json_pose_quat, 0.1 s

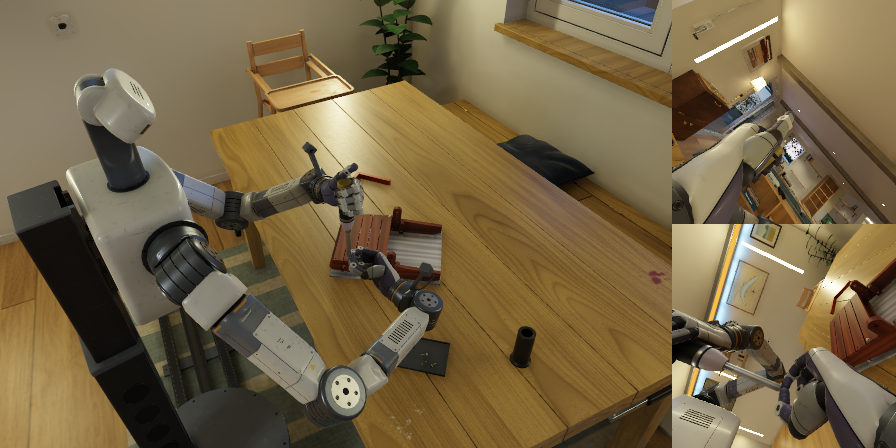R 429 -168 208, -74 63 25, 63 77 -9, 0, tips 18 41 106, 19 53 107, 6 45 62, -10 43 56, -22 42 51. L 395 -201 415, -71 -66 25, -71 65 -27, 0, tips 68 -94 80, 22 -49 87, 5 -45 83, -11 -42 79, -29 -46 75. Base. Camera -34 -925 1037, 39 67 -63, 83 -55 -7
{"right": {"position": [0.429, -0.168, 0.208], "rotation": [0.755, -0.238, -0.563, -0.239], "gripper": 0.000, "thumb": [0.018, 0.041, 0.106], "index": [0.019, 0.053, 0.107], "middle": [0.006, 0.045, 0.062], "ring": [-0.010, 0.043, 0.056], "little": [-0.022, 0.042, 0.051]}, "left": {"position": [0.395, -0.201, 0.415], "rotation": [0.688, 0.141, -0.595, 0.392], "gripper": 0.000, "thumb": [0.068, -0.094, 0.080], "index": [0.022, -0.049, 0.087], "middle": [0.005, -0.045, 0.083], "ring": [-0.011, -0.042, 0.079], "little": [-0.029, -0.046, 0.075]}, "base": [0.000, 0.000, 0.000]}

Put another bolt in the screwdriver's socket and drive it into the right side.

{"right": {"position": [0.431, -0.166, 0.209], "rotation": [0.734, -0.206, -0.589, -0.268], "gripper": 0.001, "thumb": [0.020, 0.054, 0.096], "index": [0.021, 0.042, 0.100], "ring": [-0.010, 0.043, 0.055], "little": [-0.022, 0.042, 0.050]}, "left": {"rotation": [0.684, 0.142, -0.600, 0.390], "thumb": [0.065, -0.095, 0.080], "index": [0.022, -0.048, 0.083], "middle": [0.005, -0.044, 0.078], "ring": [-0.011, -0.042, 0.076], "little": [-0.029, -0.045, 0.074]}}
